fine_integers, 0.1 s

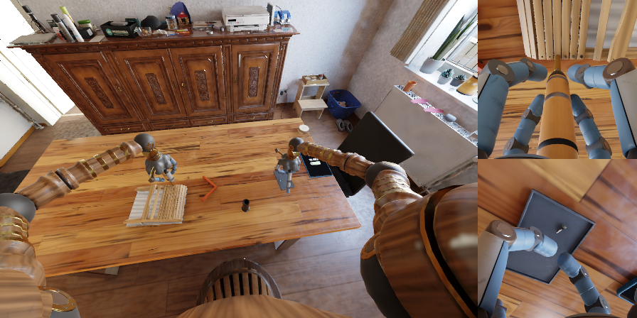R 680 -409 34, -1 0 -100, -20 -98 0, 8, tips 0 -14 163, 146 0 157, 0 14 163, -144 0 160. L 676 318 178, 3 -1 -100, -63 77 -3, 44, tips 0 32 179, 32 0 179, 0 -32 179, -32 0 179. Base. Camera 112 -11 990, 61 -9 -79, -14 -99 0
68013,-40891,3434,-31219,3211,88,842,0,-1421,16268,14583,-3,15734,-5,1381,16269,-14392,-14,15951,67550,31759,17817,-10508,29314,-296,4409,0,3219,17921,3183,33,17920,22,-3150,17883,-3174,29,17945,0,0,0

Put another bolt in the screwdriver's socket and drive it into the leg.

68012,-40889,3418,-31221,3211,94,860,0,-1435,16251,14639,-2,15732,-5,1403,16286,-14591,-14,15764,67246,31804,17631,-10564,29469,-161,4408,0,3215,17925,3228,-5,17928,21,-3164,17880,-3270,29,17963,1,0,-3
